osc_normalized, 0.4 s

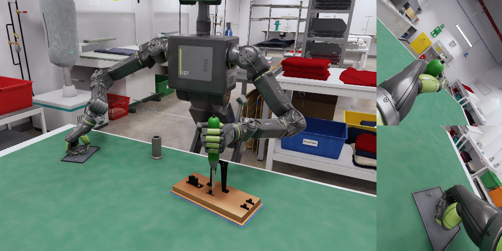R 488 -342 -2, 1 1 -100, 82 -57 0, 0, tips 18 38 105, 20 52 107, 6 44 66, -10 42 59, -21 41 53. L 564 222 241, 59 -81 6, -80 -59 -13, 0, tips 36 -63 103, 20 -36 70, 6 -34 70, -9 -31 65, -21 -30 63. Base. Camera 1270 567 562, -83 -42 -36, -46 89 1

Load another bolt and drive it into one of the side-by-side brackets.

[0.000, 0.000, 0.000, 0.000, 0.000, 0.000, 1.00, 0.000, 0.000, 0.000, 0.000, 0.000, 0.000, 0.000, 0.000, 0.000, 0.000, 0.000, 0.000, 0.000, 0.000, 0.000, 0.003, 0.002, 0.000, 0.000, 0.000, 0.000, 1.00, 0.000, 0.000, 0.000, -0.001, 0.000, -0.006, 0.000, 0.000, 0.000, 0.000, 0.000, 0.000, 0.000, 0.000, 0.000, 0.000, 0.000, 0.000]
